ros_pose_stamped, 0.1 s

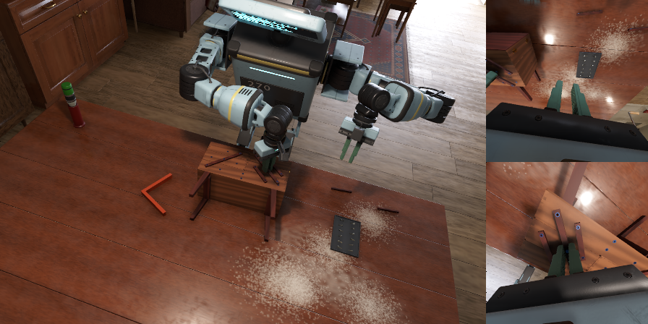R 475 88 172, 1 -1 -100, 74 -67 1, 9. L 405 329 253, 34 -5 -94, 17 99 0, 18. Base. Camera 1271 167 1019, -67 -14 -73, -30 95 9
right_pose: {position: {x: 0.4754, y: 0.0876, z: 0.1724}, orientation: {x: 0.915, y: 0.404, z: 0.002, w: 0.005}}
right_gripper: {position: 0.0088}
left_pose: {position: {x: 0.4055, y: 0.3290, z: 0.2527}, orientation: {x: 0.085, y: 0.981, z: -0.013, w: 0.176}}
left_gripper: {position: 0.0184}
base: {forward: 0.0000, left: 0.0000, turn_left: 0.000}

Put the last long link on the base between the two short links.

right_pose: {position: {x: 0.4748, y: 0.0920, z: 0.1683}, orientation: {x: 0.915, y: 0.404, z: 0.002, w: 0.005}}
right_gripper: {position: 0.0000}
left_pose: {position: {x: 0.4055, y: 0.3291, z: 0.2527}, orientation: {x: 0.085, y: 0.981, z: -0.013, w: 0.176}}
base: {forward: 0.0000, left: -0.0003, turn_left: 0.000}
